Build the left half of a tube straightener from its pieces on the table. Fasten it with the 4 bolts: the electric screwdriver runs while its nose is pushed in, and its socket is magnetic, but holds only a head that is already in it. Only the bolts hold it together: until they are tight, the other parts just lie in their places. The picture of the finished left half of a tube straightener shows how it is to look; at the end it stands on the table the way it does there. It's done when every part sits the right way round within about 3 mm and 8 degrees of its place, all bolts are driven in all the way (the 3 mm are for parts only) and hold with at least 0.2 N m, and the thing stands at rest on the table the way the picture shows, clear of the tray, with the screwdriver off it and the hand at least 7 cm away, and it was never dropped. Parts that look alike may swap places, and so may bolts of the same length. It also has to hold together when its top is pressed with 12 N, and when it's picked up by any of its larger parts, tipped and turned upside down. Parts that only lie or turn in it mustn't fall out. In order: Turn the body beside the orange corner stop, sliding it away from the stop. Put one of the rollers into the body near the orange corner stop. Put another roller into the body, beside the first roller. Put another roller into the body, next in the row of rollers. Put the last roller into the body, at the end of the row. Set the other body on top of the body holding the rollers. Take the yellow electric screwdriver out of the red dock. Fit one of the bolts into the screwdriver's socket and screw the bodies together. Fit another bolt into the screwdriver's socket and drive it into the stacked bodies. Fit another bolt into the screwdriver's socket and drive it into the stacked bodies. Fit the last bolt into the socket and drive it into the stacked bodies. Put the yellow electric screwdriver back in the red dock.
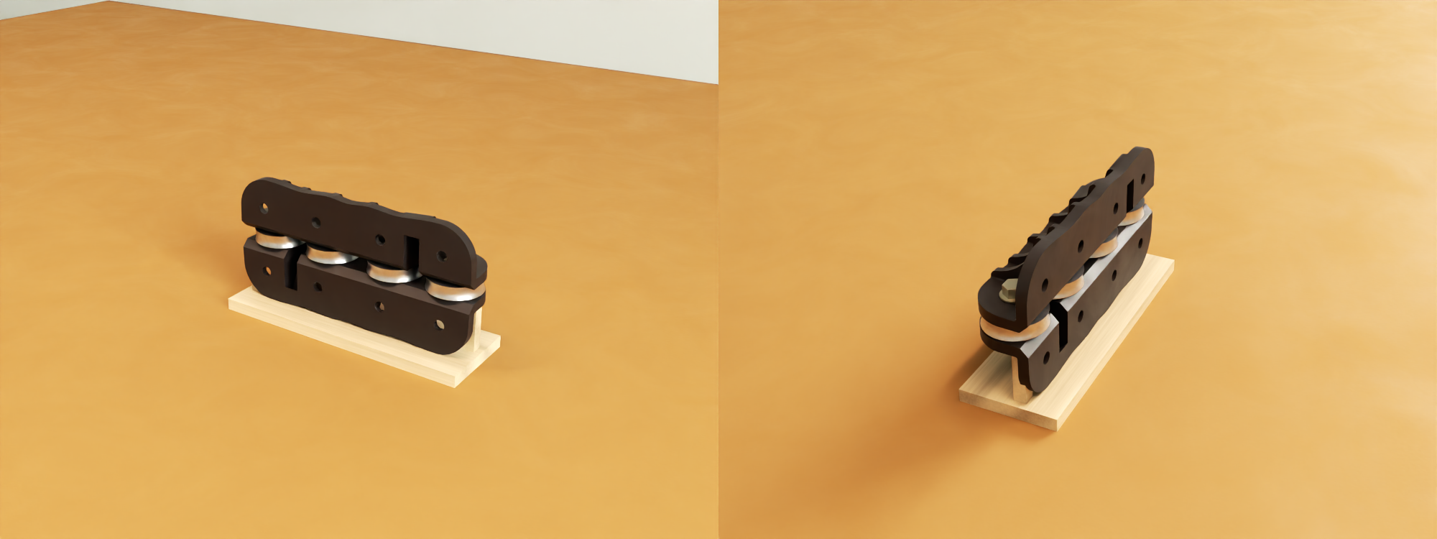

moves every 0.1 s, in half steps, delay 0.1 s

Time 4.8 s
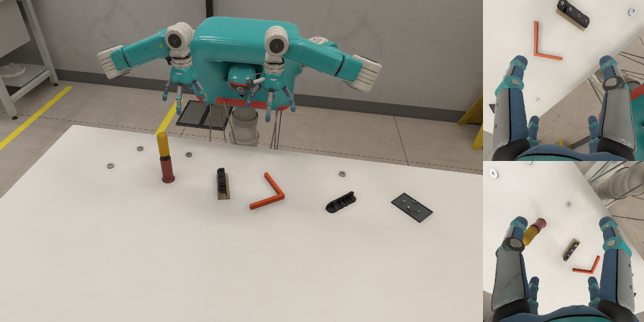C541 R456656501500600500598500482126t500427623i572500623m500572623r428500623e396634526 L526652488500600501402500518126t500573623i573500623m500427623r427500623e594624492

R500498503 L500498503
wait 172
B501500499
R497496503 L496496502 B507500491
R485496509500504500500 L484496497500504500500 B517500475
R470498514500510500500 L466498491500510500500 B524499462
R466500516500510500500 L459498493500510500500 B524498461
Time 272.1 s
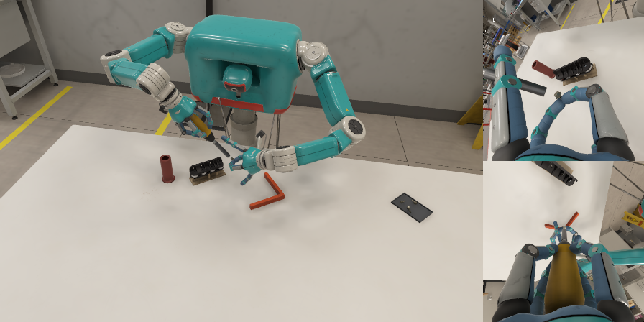C541 R473661465559581505579441517029t500481623i521500622m500522622r479500622e400635520 L496694467428548550558502582000t500506611i589500614m500494611r415500617e592675484

Rt501525485i465499475m503466478r534499476 L492486501
Rt501525485i465499475m503466478r534499476 L494490501
Rt501525485i465499475m503466478r534499476 L499492502
Rt501525485i465499475m503466478r534499476 L499494502
Rt501525485i465499475m503466478r534499476 L500494500
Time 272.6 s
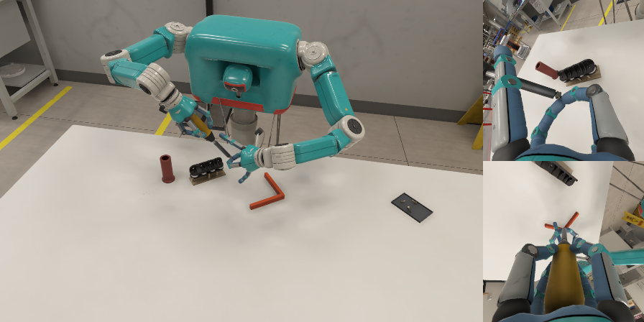C541 R473661465559581505579441517029t500481623i521500622m500522622r479500622e400635520 L494691467428548550558502582000t500506611i589500614m500494611r415500617e590674484

Rt501525485i465499475m503466478r534499476 L498496499
Rt501525485i465499475m503466478r534499476
Rt501525485i465499475m503466478r534499476 L498498499
Rt501525485i465499475m503466478r534499476 L499496502504496498500
Rt501525485i465499475m503466478r534499476 L500496503509492495500
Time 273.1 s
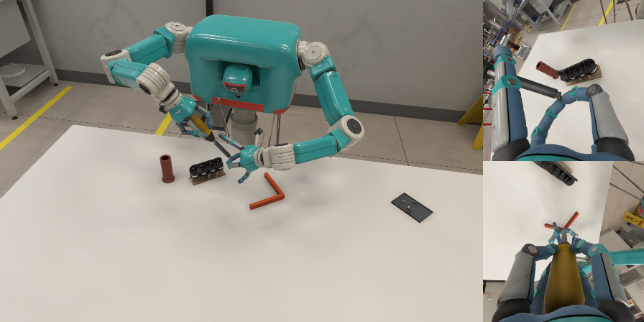C541 R473661465559581505579441517029t500481623i521500622m500522622r479500622e400635520 L494691466428548550558502582000t500506611i589500614m500494611r415500617e590674483

Rt501525485i465499475m503466478r534499476 L502496504512490492500
Rt501525485i465499475m503466478r534499476 L502496504513490490500
Rt501525485i465499475m503466478r534499476 L501494506513492490500
Rt501525485i465499475m503466478r534499476 L501494506514492493500
Rt501525485i465499475m503466478r534499476 L502494504512492495500
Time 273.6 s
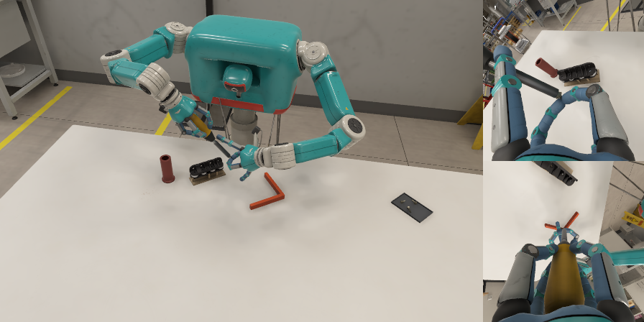C541 R473661465559581505579441517029t500481623i521500622m500522622r479500622e400635520 L494691467427548549551489586000t500506611i589500614m500494611r415500617e591673483

Rt501525485i465499475m503466478r534499476 L502496504511492496500
Rt501525485i465499475m503466478r534499476 L499496504511494499500
Rt501525485i465499475m503466478r534499476 L499496504510494500500
Rt501525485i465499475m503466478r534499476
Rt501525485i465499475m503466478r534499476
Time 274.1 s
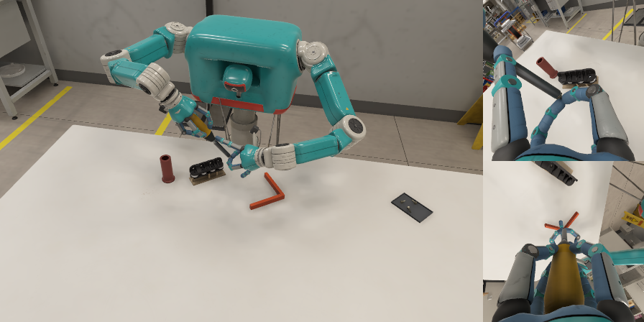C541 R473661465559581505579441517029t500481623i521500622m500522622r479500622e400635520 L493690467425544549544478587000t500506611i589500614m500494611r415500617e592674484

Rt501525485i465499475m503466478r534499476 L503498503
Rt501525485i465499475m503466478r534499476 L504500501
Rt501525485i465499475m503466478r534499476 L506504502
Rt501525485i465499475m503466478r534499476 L506506502
Rt501525485i465499475m503466478r534499476 L506504502
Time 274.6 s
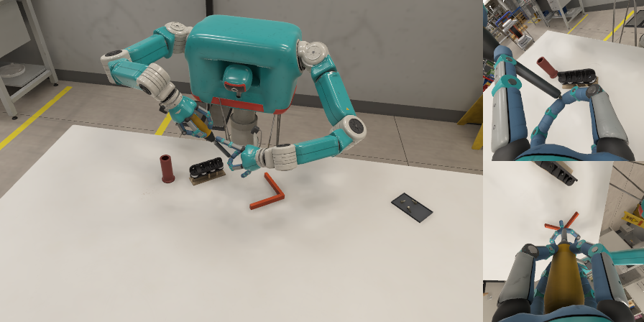C541 R473661465559581505579441517029t500481623i521500622m500522622r479500622e400635520 L494691467425544549544478587000t500506611i589500615m500493611r415500617e592674484

Rt501525485i465499475m503466478r534499476 L506502502
Rt501525485i465499475m503466478r534499476
Rt501525485i465499475m503466478r534499476
Rt501525485i465499475m503466478r534499476 L500498503
Rt501525485i465499475m503466478r534499476
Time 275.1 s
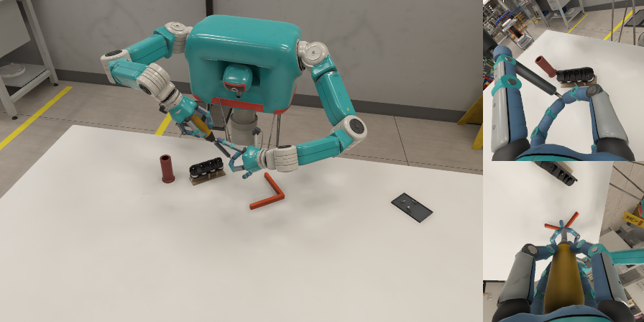C541 R473661465559581505579441517029t500481623i521500622m500522622r479500622e400635520 L495692467425544549544478587000t500507611i589500614m500493611r415500617e593674485

Rt501525485i465499475m503466478r534499476
Rt501525485i465499475m503466478r534499476
Rt501525485i465499475m503466478r534499476
Rt501525485i465499475m503466478r534499476
Rt501525485i465499475m503466478r534499476
Rt501525485i465499475m503466478r534499476
Rt501525485i465499475m503466478r534499476
Rt501525485i465499475m503466478r534499476
Rt501525485i465499475m503466478r534499476
Rt501525485i465499475m503466478r534499476
Rt501525485i465499475m503466478r534499476
Rt501525485i465499475m503466478r534499476
Rt501525485i465499475m503466478r534499476
Rt501525485i465499475m503466478r534499476
Rt501525485i465499475m503466478r534499476
Rt501525485i465499475m503466478r534498476
Rt501525485i465499475m503466478r534498476
Rt501525485i465499475m503466478r534498476
Rt501525485i465499475m503466478r534498476
Rt501525485i465499475m503466478r534498476
Rt501525485i465499475m503466478r534498476
Rt501525485i465499475m503466478r534498476
Rt501525485i465499475m503466478r534498476
Rt501525485i465499475m503466478r534498476
Rt501525485i465499475m503466478r534498476
Rt501525485i465499475m503466478r534498476
Rt501525485i465499475m503466478r534498476
Rt501525485i465499475m503466478r534498476
Rt501525485i465499475m503466478r534498476
Rt501525485i465499475m503466478r534498476
Rt501525485i465499475m503466478r534498476
Rt501525485i465499475m503466478r534498476
Rt501525485i465499475m503466478r534498476
Rt501525485i465498475m503466478r534498476
Rt501525485i465498475m503466478r534498476
Rt501525485i465498475m503466478r534498476
Rt501525485i465498475m503466478r534498476
Rt501525485i465498475m503466478r534498476
Rt501525485i465498475m503466478r534498476
Rt501525485i465498475m503466478r534498476
Rt501525485i465498475m503466478r534498476
Rt501525485i465498475m503466478r534498476
Rt501525485i465498475m503466478r534498476
Rt501525485i465498475m503466478r534498476
Rt501525485i465498475m503466478r534498476
Rt501525485i465498475m503466478r534498476
Rt501525485i465498475m503466478r534498476
Rt501525485i465498475m503466478r534498476
Rt501525485i465498475m503466478r534498476
Rt501525485i465498475m503466478r534498476
Rt501525485i465498475m503466478r534498476
Rt501525485i465498475m503466478r534498476
Rt501525485i465498475m503466478r534498476 L500498503t500498499m500504497
Rt501525485i465498475m503466478r534498476 Lt500499500m500502499
Rt501525485i465498475m503466478r534498476 Lt500501500m500499500
Rt501525485i465498475m503466478r534498476 Lt500502500m500498500
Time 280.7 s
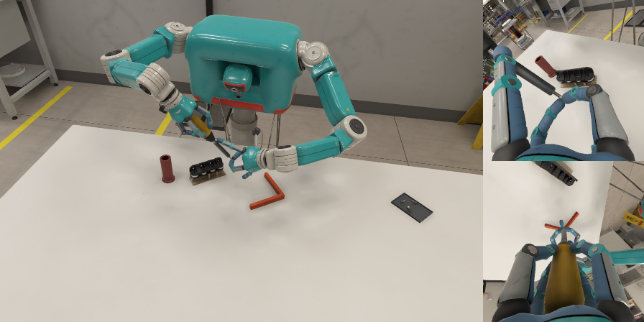C541 R473661465559581505579441517029t500481623i521500622m500522622r479500622e400635520 L495692467425544549544478587000t500507611i589500614m500493611r415500617e593675485

Rt501525485i465498475m503466478r534498476 Lt500504500m500496500
Rt501525485i465498475m503466478r534498476 Lt500507500i502500498m500492500r497500498
Rt501525485i465498475m503466478r534498476 Li504500496r493500495
Rt501525485i465498475m503466478r534498476 Li504500497m500495500r492500494
Rt501525485i465498475m503466478r534498476 Lr493500495
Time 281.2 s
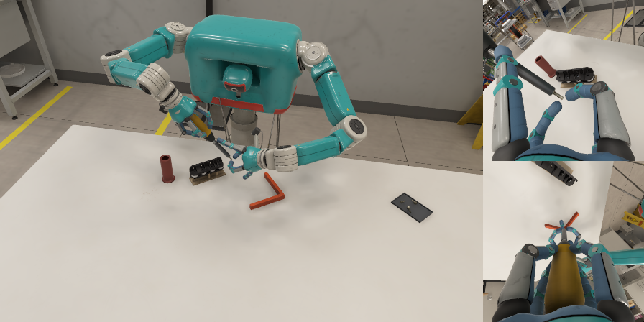C541 R473661465559581505579441517029t500481623i521500622m500522622r479500622e400635520 L495692468425544549544478587014t500514611i589500614m500486611r412500614e593675485

Rt501525485i465498475m503466478r534498476 Lr495500496
Rt501525485i465498475m503466478r534498476 Lt500502500i503500497m500498500r496500497
Rt501525485i465498475m503466478r534498476 L503496500t500505500i503500497m500496500r497500498
Rt501525485i465498475m503466478r534498476 L508494496t500503500i503500497m500498500
R485494509499498502500t501525485i465498475m503466478r534498476 L520486488t500507500i502500498m500493500
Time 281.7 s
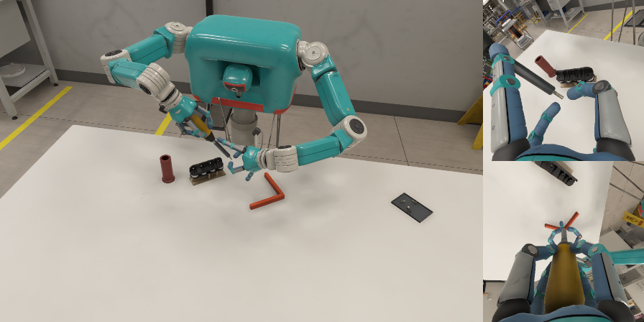C541 R473661465559581505579441517029t500481623i521500622m500522622r479500622e400635520 L495692467425544549544478587020t500517611i592500612m500483611r404500609e593675485

R470494517499496502500t501525485i465498475m503466478r534498476 L531478481501498498500t500502500i504500496m500498500
R475496524497490510500t501525485i465498475m503466478r534498476e484488510 L530480476513490487500t500510501m500490500
R496500527495482519500t501525485i465498475m503466478r534498476 L524486473527480473500t500501500m500498500
R515500525494476523500t501525485i465498475m503466478r534498476 L513494475536474465500t500509500m500490500
R522504523493474525500t501525485i465498475m503466478r534498476 L502504478540472460500t500502500m500499500
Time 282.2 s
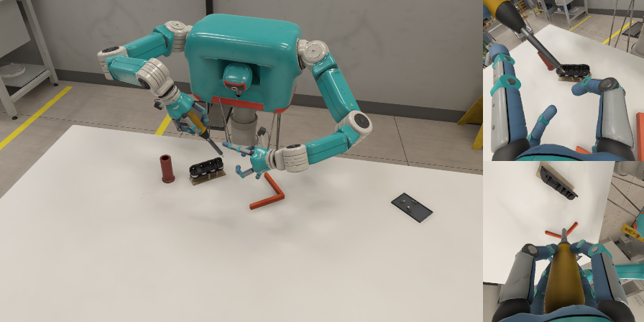C541 R469662470550586508582450527029t500481623i521500622m500522622r479500622e397632521 L502688461426547548531461587034t500524612i592500612m500476611r404500609e596669484

R523502519493474525500t501525485i465498475m503466478r534498476 L493506484539470459500t500507501m500491503
R525500520493476525500t501525485i465498475m503466478r534498476 L492506488539470459500t500504502m500499500
R529500521493476525500t501525485i465498475m503466478r534498476 L493506489539470459500t500505503m500491505
R528502520493476525500t501525485i465498475m503466478r534498476 L491508492537468461500t500505503m500495502
R526502522494476523500t501525485i465498475m503466478r534498476 L489508494537466461500t500508506m500490507
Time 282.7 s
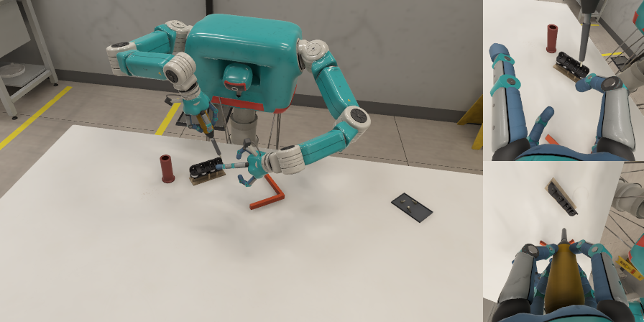C541 R475664475526596511582472549029t500481623i521500622m500522622r479500622e406627517 L500691457433556548488428568050t500532614i592500612m500469614r404500609e591662479

R526502522494476523500t501525485i465498475m503466478r534498476 L491506495537466461500t500505504m500497501
R528502520493476525500t501525485i465498475m503466478r534498476e544474490 L490506497534466461500t500505505m500494505
R528502520493476525500t501525485i465498475m503466478r534498476 L490508500534464461500e486476486
R528502523494474523500t501525485i465498475m503466478r534498476 L490508502534462461500
R528502523494474523500t501525485i465498475m503466478r534498476 L490506502532462461500
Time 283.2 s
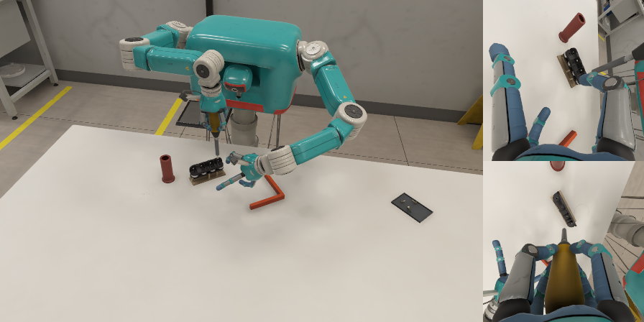C541 R482666480502600508573493568029t500481623i521500622m500522622r479500622e418621514 L498695455439564547443424530066t500539621i592500612m500460620r404500609e587657476

R526504522493476525500t501525485i465498475m503466478r534498476 L489508504532462461500
R525506520491476524500t501525485i465498475m503466478r534498476 L489508504532460461500t500501500
R523512522491476524500t501525485i465498475m503466478r534498476 L489508504529460462500
R519520524494476523500t501525485i465498475m503466478r534498476 L489506504529460462500
R511530522496482517500t501525485i465498475m503466478r534498476 L489506507529458462500
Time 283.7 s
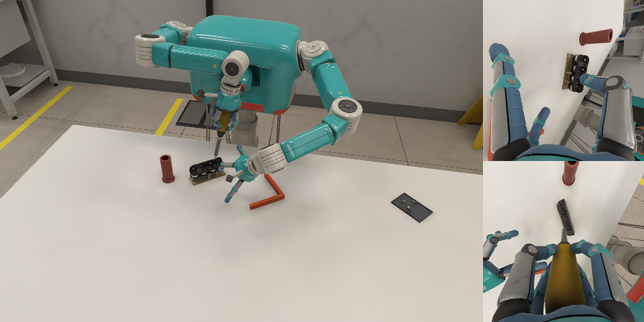C541 R488669485479598499555513583028t500481623i521500622m500522622r479500622e430618512 L495698456447571546416448484068t500540621i592500612m500459621r404500609e582652474

R500538516497490510500t501525485i465498475m503466478r534498476e507510498 L489508507526456462500
R494534511t501525485i465498475m503466478r534498476 L488508505524456461500
R492524506t501525485i465498475m503466478r534498476 L488508505526456462500
R496510505t501525485i465498475m503466478r534498476 L489508507525454463500
Rt501525485i465498475m503466478r534498476 L489508507522454464500
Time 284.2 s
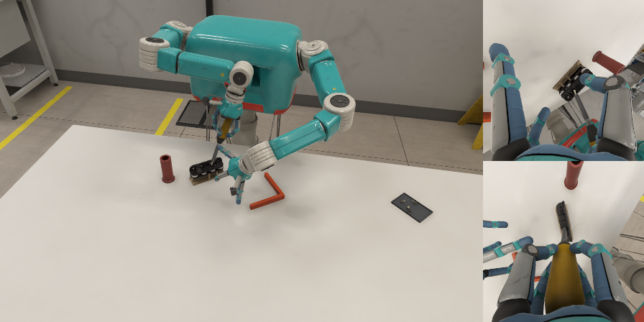C541 R487678488472596495548518586028t500481623i521500622m500522622r479500622e433620511 L492701457455577545420487441068t500541621i592500612m500459621r404500609e576647472

Rt501525485i465498475m503466478r534498476 L488506508520454462500
R500496503t501525485i465498475m503466478r534498476 L487506510520454462500
Rt501525485i465498475m503466478r534498476 L489508514520452462500
Rt501525485i465498475m503466478r534498476 L489508517519450464500
Rt501525485i465498475m503466478r534498476 L488506518518450466500
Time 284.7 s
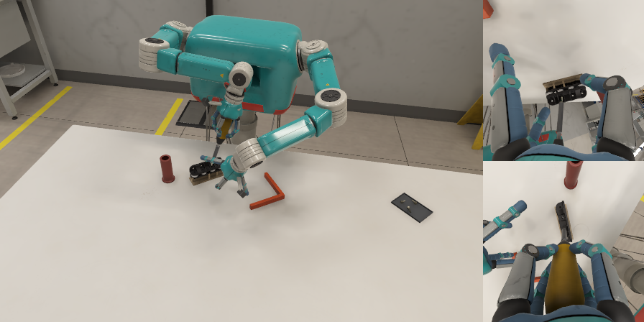C541 R487678488472596495548518586028t500481623i521500622m500522622r479500622e433621511 L489704459464583543455525414068t500541621i592500612m500459621r404500609e570643472

Rt501525485i465498475m503466478r534498476 L486508520516450464500
Rt501525485i465498475m503466478r534498476 L488508521515450463500
Rt501525485i465498475m503466478r534498476 L487508523514450465500
Rt501525485i465498475m503466478r534498476 L486510527514450465500
Rt501525485i465498475m503466478r534498476 L486516530515450466500
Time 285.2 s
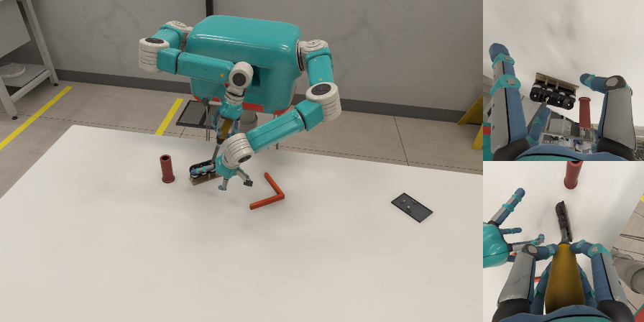C541 R487678488472596495548518586028t500481623i521500622m500522622r479500622e433621511 L485707464472587540509544411068t500541621i592500612m500459621r404500609e563638472

Rt501525485i465498475m503466478r534498476 L483524533512460473500
Rt501525485i465498475m503466478r534498476 L482530534508472481500
Rt501525485i465498475m503466478r534498476 L485528531505484488500
Rt501525485i465498475m503466478r534498476 L489522522
Rt501525485i465498475m503466478r534498476 L495512512
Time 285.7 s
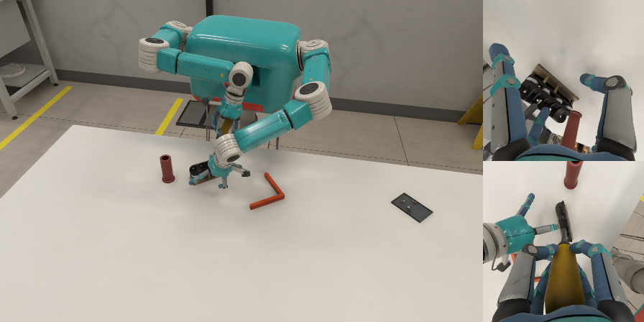C541 R487678488472596495548518586028t500481623i521500622m500522622r479500622e433621511 L481714472478589541542546422068t500541621i592500612m500459621r404500609e556638473

Rt501525485i465498475m503466478r534498476 L498502506
Rt501525485i465498475m503466478r534498476
Rt501525485i465498475m503466478r534498476
Rt501525485i465498475m503466478r534498476
Rt501525485i465498475m503466478r534498476
Rt501525485i465498475m503466478r534498476
Rt501525485i465499475m503466478r534498476
Rt501525485i465499475m503466478r534498476
Rt501525485i465499475m503466478r534498476
Rt501525485i465499475m503466478r534498476
Rt501525485i465499475m503466478r534498476
Rt501525485i465499475m503466478r534498476
Rt501525485i465499475m503466478r534498476
Rt501525485i465499475m503466478r534498476
Rt501525485i465499475m503466478r534498476
Rt501525485i465499475m503466478r534498476
Rt501525485i465499475m503466478r534498476
Rt501525485i465499475m503466478r534498476
Rt501525485i465499475m503466478r534498476
Rt501525485i465499475m503466478r534499476
Rt501525485i465499475m503466478r534499476
Rt501525485i465499475m503466478r534499476
Rt501525485i465499475m503466477r534499476
Rt501525485i465499475m503466477r534499476
Rt501525485i465499475m503466478r534499476
Rt501525485i465499475m503466478r534499476
Rt501525485i465499475m503466478r534499476
Rt501525485i465499475m503466477r534499476
Rt501525485i465499475m503466477r534499476
Rt501525485i465499475m503466477r534499476
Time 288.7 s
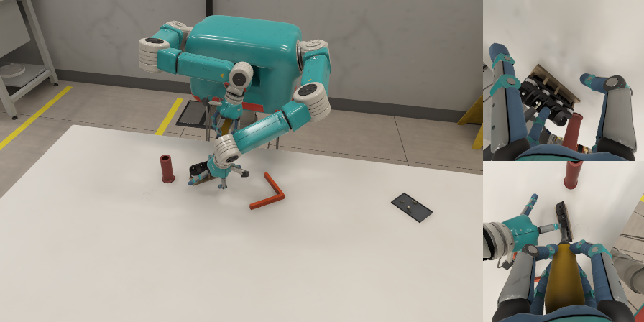C541 R487678488472596495548518586028t500481623i521500622m500522622r479500622e433621511 L481715473478589541541546422068t500541621i592500612m500459621r404500609e555639473

Rt501525485i465499475m503466478r534499476
Rt501525485i465499475m503466478r534499476
Rt501525485i465499475m503466477r534499476
Rt501525485i465499475m503466477r534499476
Rt501525485i465499475m503466477r534499476
Rt501525485i465499475m503466478r534499476
Rt501525485i465499475m503466478r534499476
Rt501525485i465499475m503466477r534499476
Rt501525485i465499475m503466477r534499476
Rt501525485i465499475m503466477r534499476
Rt501525485i465499475m503466477r534499476
Rt501525485i465499475m503466477r534499476
Rt501525485i465499475m503466477r534499476
Rt501525485i465499475m503466477r534499476
Rt501525485i465499475m503466477r534499476
Rt501525485i465499475m503466477r534499476
Rt501525485i465499475m503466477r534499476
Rt501525485i465499475m503466477r534499476
Rt501525485i465499475m503466477r534499476
Rt501525485i465499475m503466477r534499476
Rt501525485i465499475m503466477r534499476
Rt501525485i465499475m503466477r534499476
Rt501525485i465499475m503466477r534499476
Rt501525485i465499475m503466477r534499476
Rt501525485i465499475m503466477r534499476
Rt501525485i465499475m503466477r534499476
Rt501525485i465499475m503466477r534499476
Rt501525485i465499475m503466477r534499476
Rt501525485i465499475m503466477r534499476
Rt501525485i465499475m503466477r534499476
Rt501525485i465499475m503466477r534499476
Rt501525485i465499475m503466477r534499476
Rt501525485i465499475m503466477r534499476
Rt501525485i465499475m503466477r534499476
Rt501525485i465499475m503466477r534499476
Rt501525485i465499475m503466477r534499476
Rt501525485i465499475m503466477r534499476
Rt501525485i465499475m503466477r534499476
Rt501525485i465499475m503466477r534499476
Rt501525485i465499475m503466477r534499476
Rt501525485i465499475m503466477r534499476
Rt501525485i465499475m503466477r534499476
Rt501525485i465499475m503466477r534499476
Rt501525485i465499475m503466477r534499476
Rt501525485i465499475m503466477r534499476
Rt501525485i465499475m503466477r534499476
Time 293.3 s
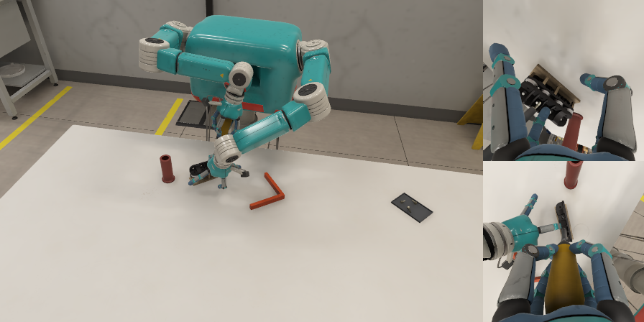C541 R487678488472596495548518586028t500481623i521500622m500522622r479500622e433621511 L481715473478589541541546422068t500541621i592500612m500459621r404500609e555639473

Rt501525485i465499475m503466477r534499476
Rt501525485i465499475m503466477r534499476
R500498503t501525485i465499475m503466477r534499476
R500502503t501525485i465499475m503466477r534499476
R502504504t501525485i465499475m503466477r534499476
R501504506499500502500t501525485i465499475m504466477r534499476
R501502506t501525485i465499475m504466477r534499476
R500500503t501525485i465499475m504466477r534499476
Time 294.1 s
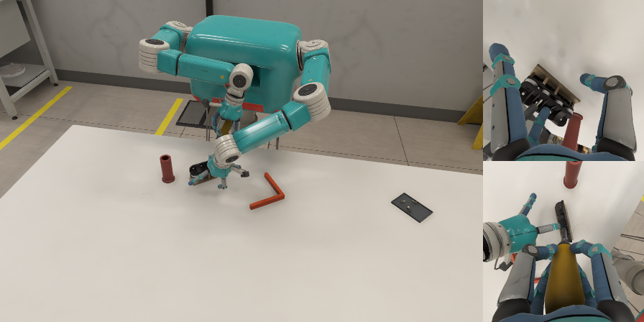C541 R487680488472596495548519586028t500481623i521500622m500522622r479500622e433621511 L481715473478589541541546422068t500541621i592500612m500459621r404500609e555639473

R502498501502494501500t501525485i465499475m504466477r534499476
R502498501504488501500t501525485i465499475m504466477r534499476
R503496503504482501500t501525485i465499475m504466477r534499476
R502496504506480499500t501525485i465499475m504466477r534499476
R502496504507478501500i465499475m504466478r534499476
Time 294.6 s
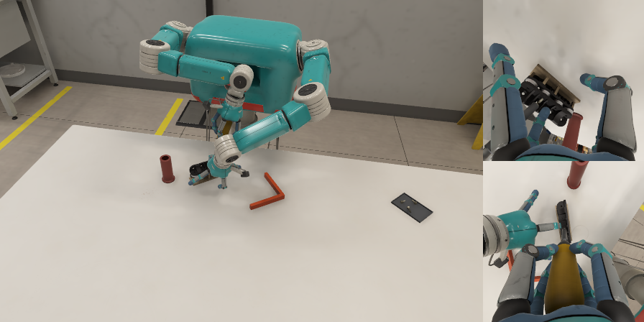C541 R487681489472596495539516591028t500481623i521500622m500522622r479500622e433622511 L481715473478589541541546422068t500541621i592500612m500459621r404500609e555639473

R503496503507474501500i465499475m504466478r534499476
R503496503507472501500t501525485i465499475m504466477r534499476
R499494502507474498500t501525485i465499475m504466477r534499476
R494494501507476495500t501525485i465499475m504466477r534499475
R492494501506478492500t501525485i465499475m504466477r534499475
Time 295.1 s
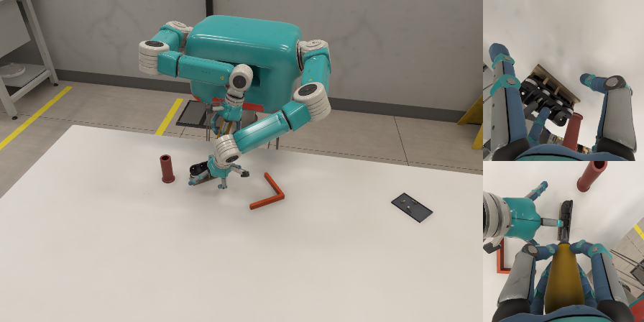C541 R487681489474596495516510598028t500481623i521500622m500522622r479500622e432623511 L481715473478589541541546422068t500541621i592500612m500459621r404500609e555639473

R489494501505484491500t501525485i465499475m504466477r534499475
R489492501502496491500t501525485i465499475m504466477r534499475
R489492501499504492500t501525485i465499475m504466477r534499476
R489494501499508492500t501525485i465499475m504466477r534499476e476496504
R489494501499510492500t501525485i465499475m504466478r534499476
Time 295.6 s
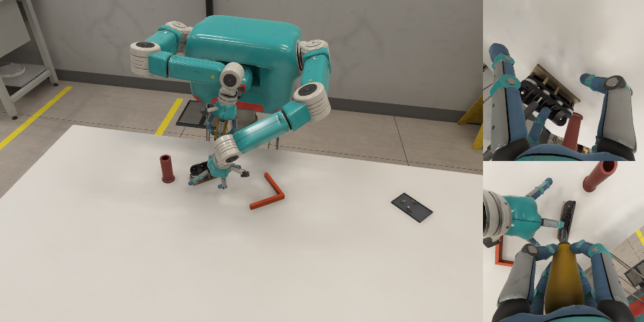C541 R484680488482598496510506599028t500481623i521500622m500522622r479500622e426624512 L481715473478589541541546422068t500541621i592500612m500459621r404500609e555639473

R487494500499510492500t501525485i465499475m504466477r534499475
R489496501501510493500t501525485i465499475m504466477r534499475
R488494498501510493500i465499475m504466478r534499476
R490494500499510492500t501525485i465499475m504466477r534499476
R489494501499510492500t501525485i465499475m504466477r534499476
